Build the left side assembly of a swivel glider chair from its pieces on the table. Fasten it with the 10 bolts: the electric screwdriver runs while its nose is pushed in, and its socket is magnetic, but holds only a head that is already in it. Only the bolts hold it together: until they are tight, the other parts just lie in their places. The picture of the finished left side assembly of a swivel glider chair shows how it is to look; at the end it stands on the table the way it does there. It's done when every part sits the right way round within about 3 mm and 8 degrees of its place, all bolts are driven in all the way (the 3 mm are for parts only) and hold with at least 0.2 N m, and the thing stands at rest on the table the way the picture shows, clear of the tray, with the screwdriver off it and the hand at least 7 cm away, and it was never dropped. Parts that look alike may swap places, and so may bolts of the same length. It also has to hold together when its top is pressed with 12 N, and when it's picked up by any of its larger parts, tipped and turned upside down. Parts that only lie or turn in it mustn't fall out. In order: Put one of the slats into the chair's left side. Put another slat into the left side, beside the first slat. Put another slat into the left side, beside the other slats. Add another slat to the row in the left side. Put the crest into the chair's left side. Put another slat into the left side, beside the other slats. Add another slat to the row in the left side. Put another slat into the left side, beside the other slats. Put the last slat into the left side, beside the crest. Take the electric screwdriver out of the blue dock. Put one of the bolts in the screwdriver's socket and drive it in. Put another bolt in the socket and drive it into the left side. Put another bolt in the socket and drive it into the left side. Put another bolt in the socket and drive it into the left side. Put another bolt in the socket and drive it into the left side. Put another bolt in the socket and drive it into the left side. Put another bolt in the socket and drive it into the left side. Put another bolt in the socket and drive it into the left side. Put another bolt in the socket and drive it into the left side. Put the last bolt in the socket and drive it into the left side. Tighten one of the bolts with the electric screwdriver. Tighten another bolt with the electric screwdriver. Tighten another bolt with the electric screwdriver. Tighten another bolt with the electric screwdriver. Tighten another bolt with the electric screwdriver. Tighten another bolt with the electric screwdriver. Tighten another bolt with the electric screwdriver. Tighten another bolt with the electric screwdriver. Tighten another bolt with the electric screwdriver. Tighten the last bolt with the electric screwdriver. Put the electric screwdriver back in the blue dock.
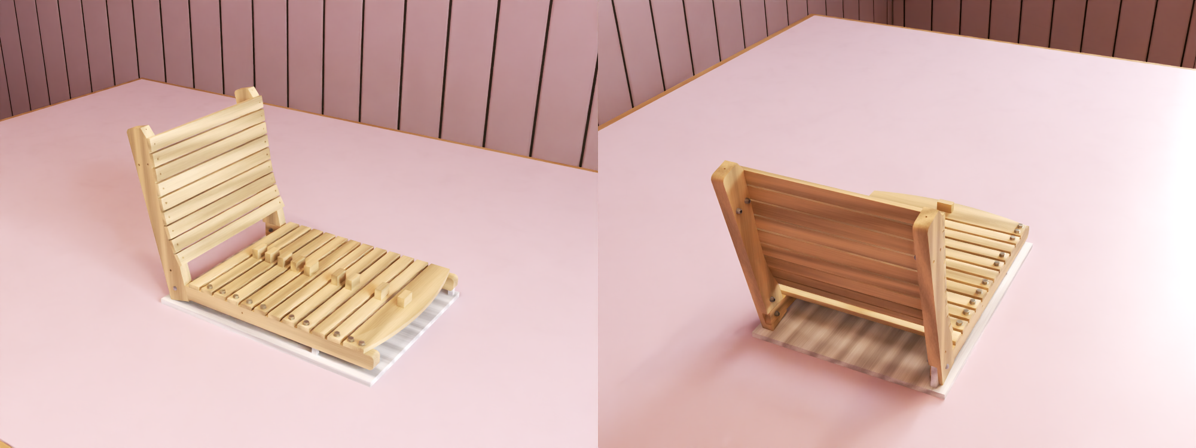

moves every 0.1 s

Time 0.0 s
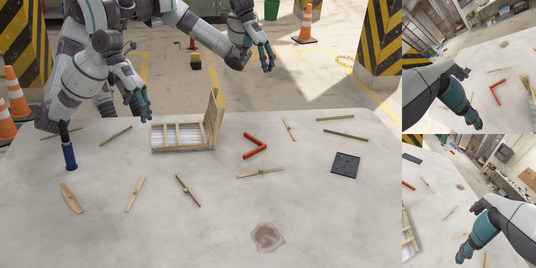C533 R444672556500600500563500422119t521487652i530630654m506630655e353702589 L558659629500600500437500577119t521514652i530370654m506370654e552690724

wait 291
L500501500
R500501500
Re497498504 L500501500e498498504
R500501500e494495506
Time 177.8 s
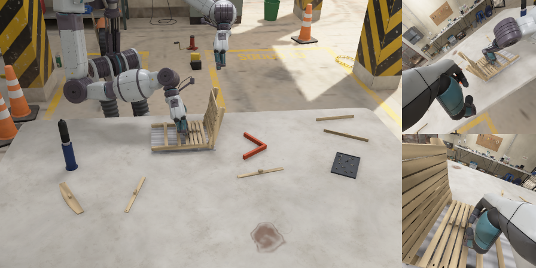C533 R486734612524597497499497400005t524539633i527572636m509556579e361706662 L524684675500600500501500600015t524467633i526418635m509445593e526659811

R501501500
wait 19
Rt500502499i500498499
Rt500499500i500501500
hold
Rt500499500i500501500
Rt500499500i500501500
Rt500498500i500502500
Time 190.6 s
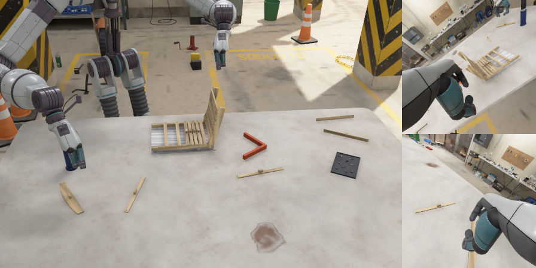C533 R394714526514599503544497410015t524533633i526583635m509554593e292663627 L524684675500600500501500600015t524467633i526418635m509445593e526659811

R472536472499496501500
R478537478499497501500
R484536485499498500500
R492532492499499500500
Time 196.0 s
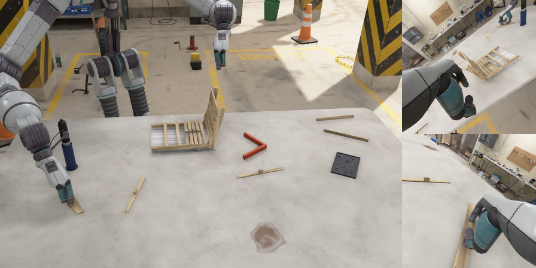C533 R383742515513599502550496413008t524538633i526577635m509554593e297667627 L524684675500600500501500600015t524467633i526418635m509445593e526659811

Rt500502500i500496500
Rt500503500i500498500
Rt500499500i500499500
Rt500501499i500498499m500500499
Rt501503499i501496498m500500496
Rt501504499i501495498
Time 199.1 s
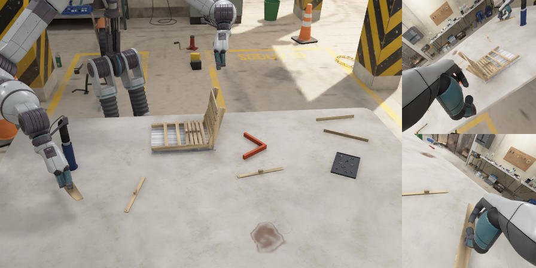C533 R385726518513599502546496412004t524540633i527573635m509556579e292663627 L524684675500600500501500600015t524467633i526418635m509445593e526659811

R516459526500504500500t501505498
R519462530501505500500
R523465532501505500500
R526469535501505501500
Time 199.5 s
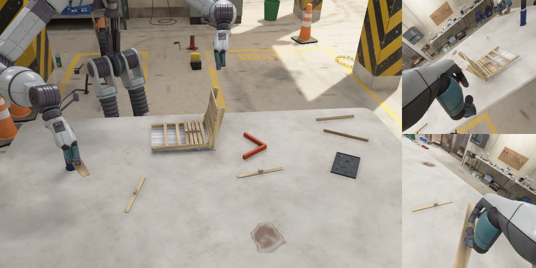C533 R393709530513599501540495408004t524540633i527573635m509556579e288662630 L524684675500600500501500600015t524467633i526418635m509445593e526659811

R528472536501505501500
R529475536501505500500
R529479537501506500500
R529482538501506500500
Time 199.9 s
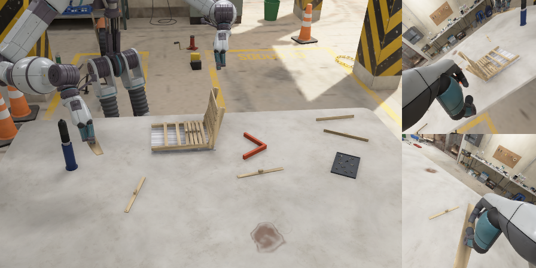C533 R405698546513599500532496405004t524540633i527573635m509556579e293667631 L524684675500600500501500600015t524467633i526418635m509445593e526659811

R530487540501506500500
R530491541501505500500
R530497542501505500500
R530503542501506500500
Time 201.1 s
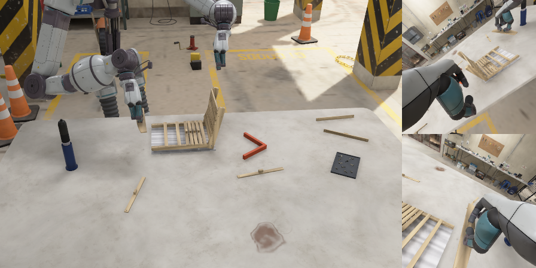C533 R440707595514599497507496400004t524540633i527573635m509556579e326696649 L524684675500600500501500600015t524467633i526418635m509445593e526659811

R523530531500503500500
R519532527500503500500e514511521
R513531519500503500500
R508528511
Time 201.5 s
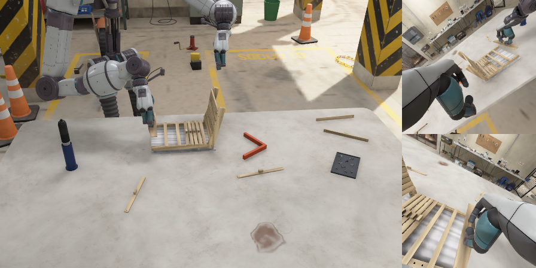C533 R450722608514599497501496400004t524540633i527573635m509556579e333702658 L524684675500600500501500600015t524467633i526418635m509445593e526659811

R504524505
R501519501
R500513500
R500508500
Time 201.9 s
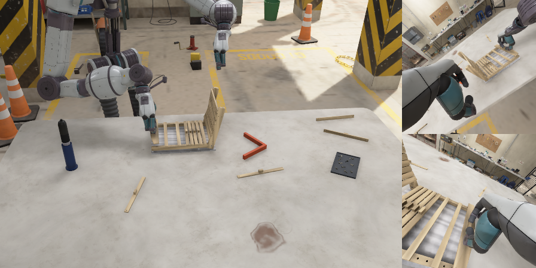C533 R451731609514599497501497400004t524540633i527573635m509556579e332702661 L524684675500600500501500600015t524467633i526418635m509445593e526659811

R500504500e498499499
R500503500
R500502500
hold
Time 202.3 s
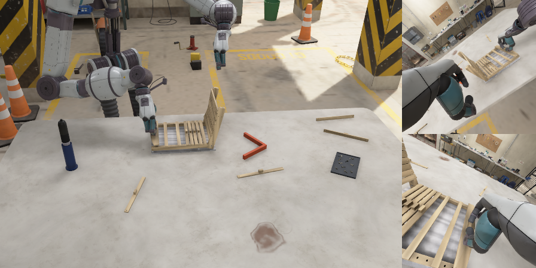C533 R451732609514599497501496400004t524540633i527573635m509556579e332702661 L524684675500600500501500600015t524467633i526418635m509445593e526659811

hold
hold
Rt502505498
hold
hold
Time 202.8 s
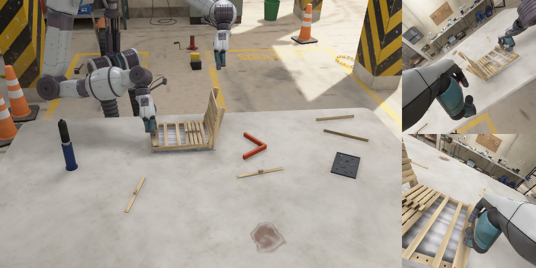C533 R451732609514599497501496400004t525540633i527573635m509556579e332702661 L524684675500600500501500600015t524467633i526418635m509445593e526659811

hold
hold
Rt500505498
hold
hold
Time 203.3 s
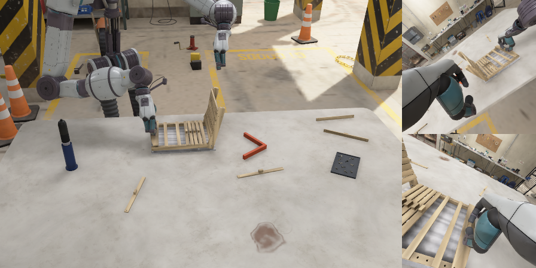C533 R451732609514599497501496400004t525540633i527573635m509556579e332702661 L524684675500600500501500600015t524467633i526418635m509445593e526659811

hold
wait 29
R500501500
R501503500
R501503500500499500500
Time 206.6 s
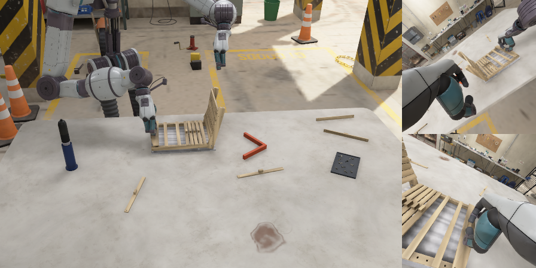C533 R452733609514599497501496400004t525540633i527573635m509556579e332702661 L524684675500600500501500600015t524467633i526418635m509445593e526659811

R500502500
R500502499
hold
R501501500
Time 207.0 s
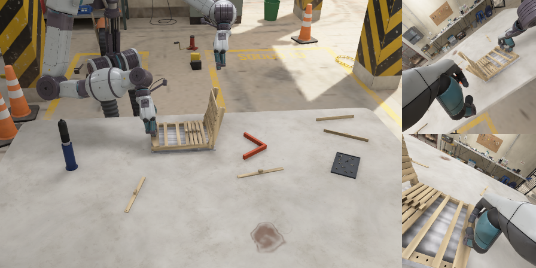C533 R452734609514599497502496400004t525540633i527573635m509556579e332702661 L524684675500600500501500600015t524467633i526418635m509445593e526659811

hold
R500502500
R500503500
hold
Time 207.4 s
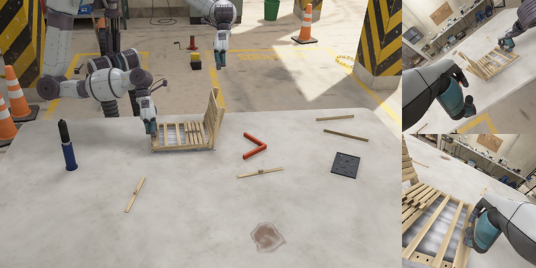C533 R452734609514599497502496400004t525540633i527573635m509556579e332702662 L524684675500600500501500600015t524467633i526418635m509445593e526659811

R500501500
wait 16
R500500500
hold
R500499499
hold
hold
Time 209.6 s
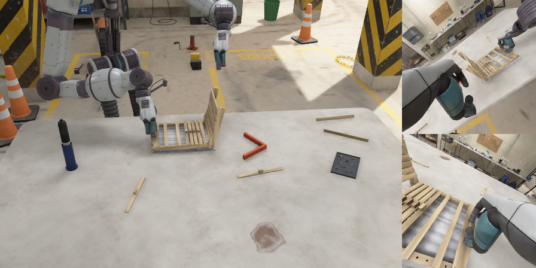C533 R452734609514599497502496400004t525540633i527573635m509556579e332702662 L524684675500600500501500600015t524467633i526418635m509445593e526659811

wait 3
R499501499
hold
R500501500
hold
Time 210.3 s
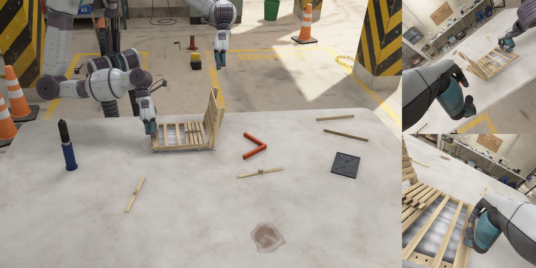C533 R452735609514599497502496400004t525540633i527573635m509556579e331702662 L524684675500600500501500600015t524467633i526418635m509445593e526659811

R500501500
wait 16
Rt500504499i500497499
Rt500501500i500499500
Rt500499500i500501500
hold
Rt500499500i500501500
Rt500498500i500501500
Rt500497500i500502500
Rt500497500
Rt500497501
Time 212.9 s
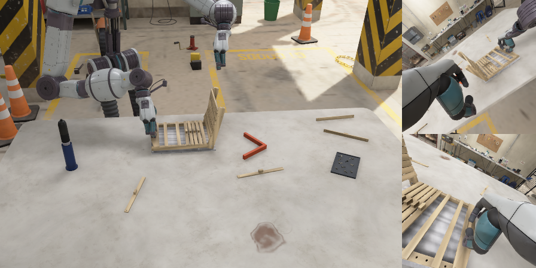C533 R452735609514599497502497400009t525537632i527577635m509556579e331702662 L524684675500600500501500600015t524467633i526418635m509445593e526659811

hold
Rt500496501i499502500
R500500500t500493501i499506500m500499506
R500499500m500498509
R500498500t500495501m500498509
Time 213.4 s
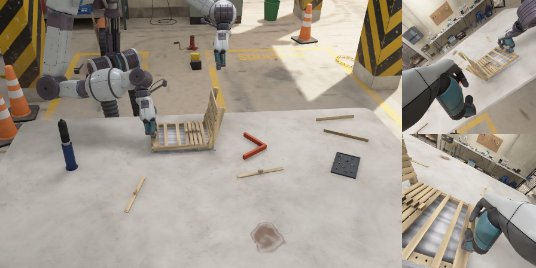C533 R452734609514599497502497400015t525532633i526581635m509555582e331702662 L524684675500600500501500600015t524467633i526418635m509445593e526659811

R501497500t500498501m499500507
R501496500t500502500m499501505
R501496500t500504500m500501503
R500495501
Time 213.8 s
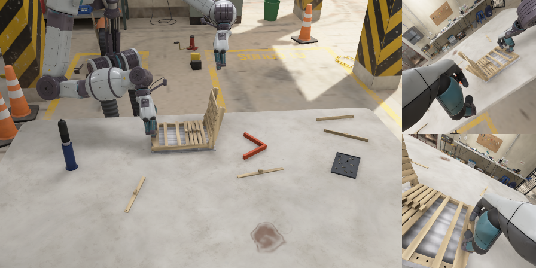C533 R452733609514599497502496400018t524530634i526583635m508554592e332702661 L524684675500600500501500600015t524467633i526418635m509445593e526659811

R499495501t500503500m500500501e499498496
R499497500
hold
hold
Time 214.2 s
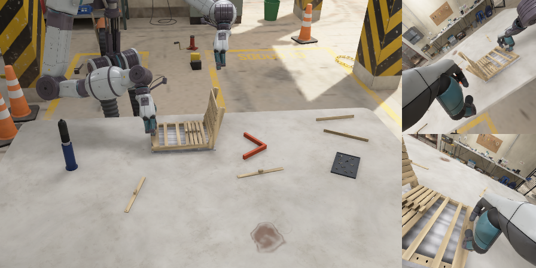C533 R452731609514599497502496400014t525534634i526583635m508554593e332702660 L524684675500600500501500600015t524467633i526418635m509445593e526659811

hold
hold
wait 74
R500492500
R501481498500501500500
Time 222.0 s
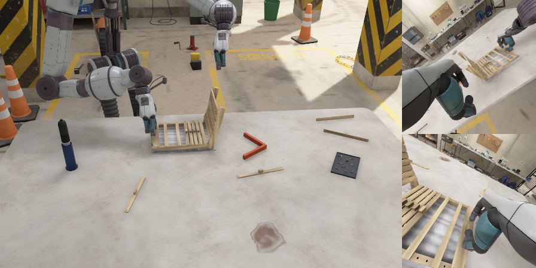C533 R452730609514599497502496400014t525534634i526583635m508554593e332702660 L524684675500600500501500600015t524467633i526418635m509445593e526659811

R500475486500502501500
R497477469500503503500
R495482454500504504500e513493472
R495488448500505504500
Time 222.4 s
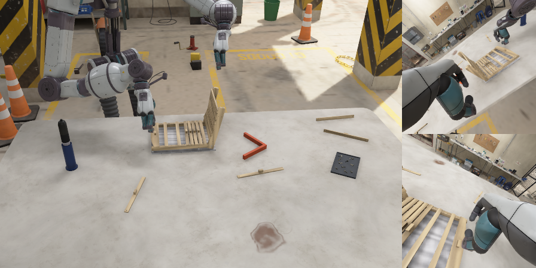C533 R451721600512599496499496400014t525534634i526583635m508554593e337700653 L524684675500600500501500600015t524467633i526418635m509445593e526659811

R495492445500505504500
R494494444500506504500e514491471
R495495446499506504500
R496497448499506505500
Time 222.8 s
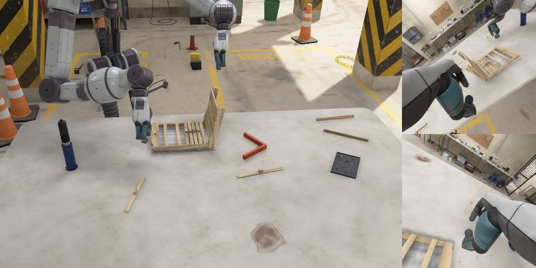C533 R448718573504600496490496401014t525534634i526583635m508554593e343697641 L524684675500600500501500600015t524467633i526418635m509445593e526659811

R496499449499506505500
R494500446499506504500
R493503444499506504500e515486475
R492505443500506504500
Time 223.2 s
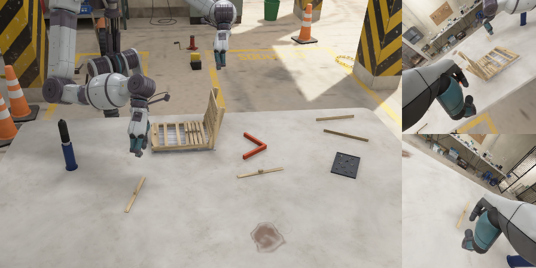C533 R445718550497600496481495402014t525534634i526583635m508554593e351692630 L524684675500600500501500600015t524467633i526418635m509445593e526659811

R493509445500506504500
R495513448499505504500
R496519455499504503500
R496526464499504502500e514491488
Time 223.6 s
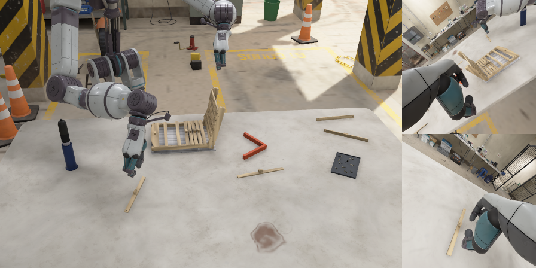C533 R442724527491600498474495404014t525534634i526583635m508554593e360686621 L524684675500600500501500600015t524467633i526418635m509445593e526659811

R497530478499503502500
R499529490
R501525498
R501519501
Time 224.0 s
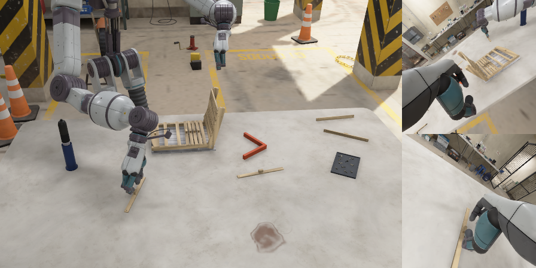C533 R441736521488599498471495404014t525534634i526583635m508554593e364685620 L524684675500600500501500600015t524467633i526418635m509445593e526659811

R500511501
hold
R500501500
hold
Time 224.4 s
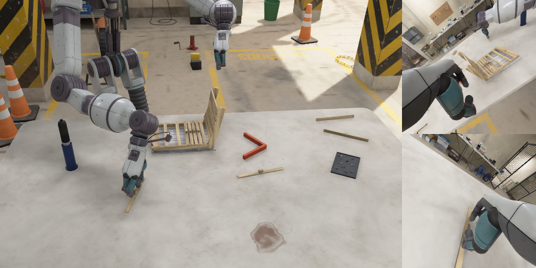C533 R441739521489599497471494404014t525534634i526583635m508554593e364685621 L524684675500600500501500600015t524467633i526418635m509445593e526659811

hold
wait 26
R499501500
R498504500
R498506499
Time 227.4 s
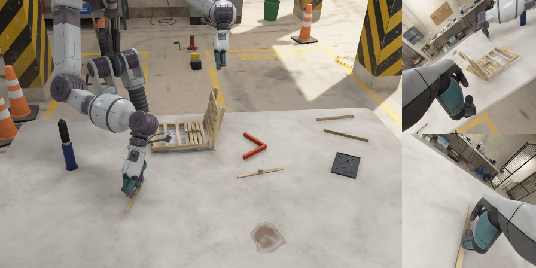C533 R441740521489599497471494404014t525534634i526583635m508554593e364686621 L524684675500600500501500600015t524467633i526418635m509445593e526659811

R499506499
R500504500
R500504501
hold
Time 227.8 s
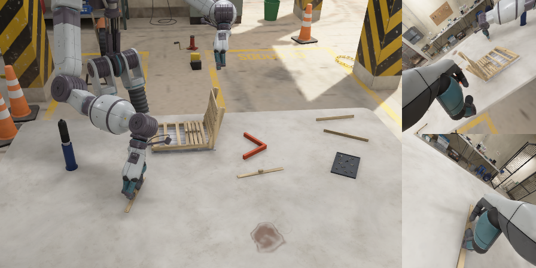C533 R441742521489599497471494404014t525534634i526583635m508554593e364686621 L524684675500600500501500600015t524467633i526418635m509445593e526659811

hold
Ri500499500
R499500500t499503500i500495500
Rt499504500
R500500500i501495500
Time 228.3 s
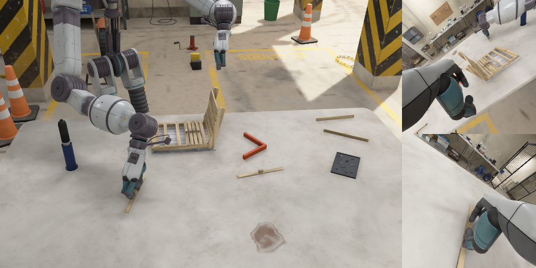C533 R441742521489599497471494404010t524536634i526579635m508554593e364686622 L524684675500600500501500600015t524467633i526418635m509445593e526659811

Rt500503500i500495500
Ri500495500
Rt500502500i500495500
Rt500499499i500499499
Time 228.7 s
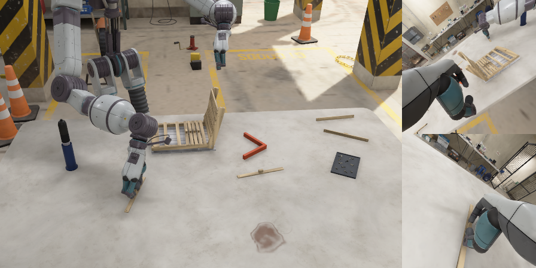C533 R441742521489599497471494404005t524539634i527574636m508554593e364686622 L524684675500600500501500600015t524467633i526418635m509445593e526659811

Rt501501498i501498498m500500498
Rt501504497i501496497m500499496
Rt501505498
Rt500505499i500495499m500500496
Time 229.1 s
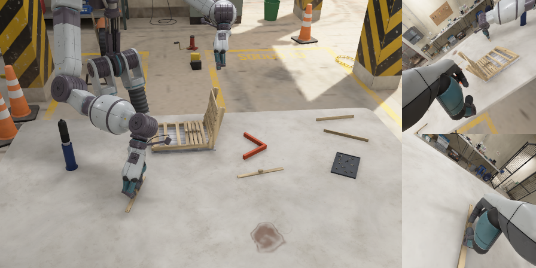C533 R441742521489599497471494404004t524539632i527573634m508553589e364686622 L524684675500600500501500600015t524467633i526418635m509445593e526659811

Rm500500496
Rm500500496
Rt501506498i501494498m500500496
Rm500500496
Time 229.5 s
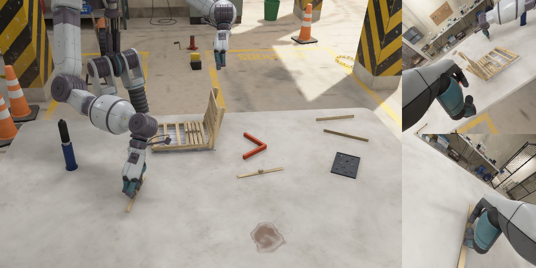C533 R441742521489599497471494404004t524539633i527573635m508554584e364686622 L524684675500600500501500600015t524467633i526418635m509445593e526659811

Rm500500496
hold
Rm500501498
hold
Rm500502498
hold
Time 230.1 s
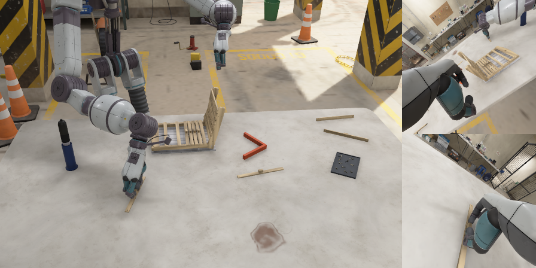C533 R441742521489599497471494404004t524539633i527572635m508556579e364686622 L524684675500600500501500600015t524467633i526418635m509445593e526659811

hold
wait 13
R499496500t501505498
R498485500500497500500t501505499i501495498
R498473500500493500500
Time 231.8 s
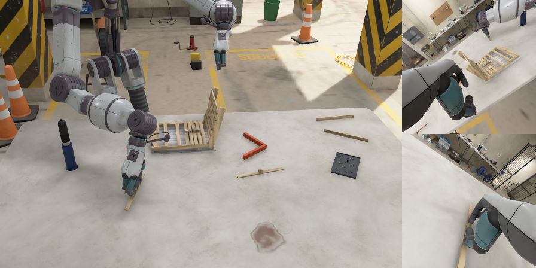C533 R440737521489599497474494404005t524539633i527572636m508556578e362686621 L525684675500600500501500600015t524467633i526418635m509445593e526659811

R498464500500488500500e477492490
R499461501500483500500
R500462500500482500500t501504498
R501465499501482500500
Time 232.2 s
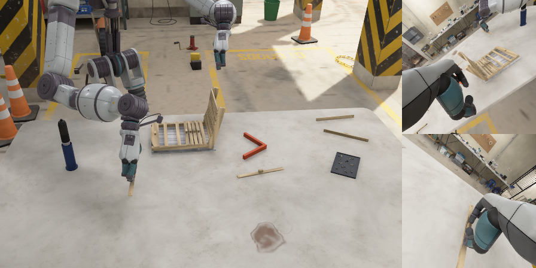C533 R440721521489599493498493400005t524539633i527572636m508556578e352682617 L524684675500600500501500600015t524467633i526418635m509445593e526659811

R500466498501481500500
R500466499501481500500i500496498
R500468501501481500500e477484487
R501469502500481499500i501496498
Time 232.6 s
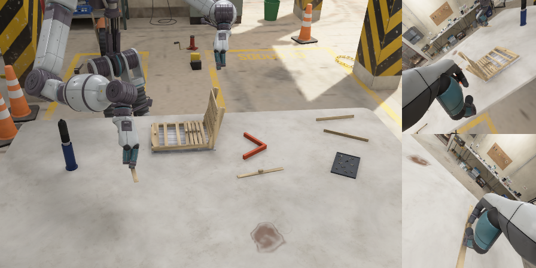C533 R440707521491599491526494404005t524539633i527572636m508556578e343676612 L524684675500600500501500600015t524467633i526418635m509445593e526659811

R501469503500482499500
R502470504501482499500
R503470505501481500500
R503472507501481500500
